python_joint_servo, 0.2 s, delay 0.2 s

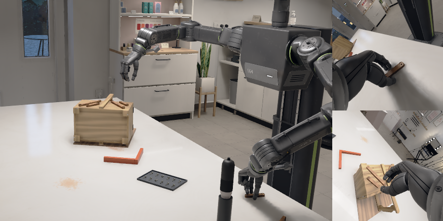R joints 110 81 -112 107 81 -52 20, 517 -382 272, 0 0 -100, 98 17 0, 17, tips 12 25 105, 20 53 105, 5 54 105, -8 34 56, -18 33 50. L joints 48 65 -82 86 116 -61 -104, 386 311 12, 0 0 -100, 28 96 0, 29, tips 13 -19 105, 20 -61 106, 6 -60 105, -8 -33 55, -18 -33 50. Torso joints 746. Base. Camera 1262 1288 622, -47 -84 -26, -88 48 4
right.servo_j([1.916, 1.409, -1.948, 1.861, 1.409, -0.900, 0.342])
right.gripper.move(0.017)
right.move_thumb(0.012, 0.025, 0.105)
right.move_index(0.020, 0.053, 0.105)
right.move_middle(0.005, 0.054, 0.105)
right.move_ring(-0.008, 0.034, 0.056)
right.move_little(-0.018, 0.033, 0.050)
left.servo_j([0.840, 1.140, -1.431, 1.505, 2.031, -1.062, -1.815])
left.gripper.move(0.029)
left.move_thumb(0.013, -0.019, 0.105)
left.move_index(0.020, -0.061, 0.106)
left.move_middle(0.006, -0.060, 0.105)
left.move_ring(-0.008, -0.033, 0.055)
left.move_little(-0.018, -0.033, 0.050)
torso.move(0.746)
base.move(0.000, 0.000, 0.000)

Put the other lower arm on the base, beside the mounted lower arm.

right.servo_j([1.916, 1.408, -1.947, 1.860, 1.410, -0.900, 0.341])
right.move_thumb(0.013, 0.024, 0.105)
right.move_ring(-0.008, 0.034, 0.055)
right.move_little(-0.017, 0.033, 0.050)
left.servo_j([0.839, 1.138, -1.431, 1.502, 2.032, -1.062, -1.818])
left.gripper.move(0.015)
left.move_thumb(0.013, -0.027, 0.104)
left.move_index(0.020, -0.051, 0.105)
left.move_middle(0.006, -0.054, 0.105)
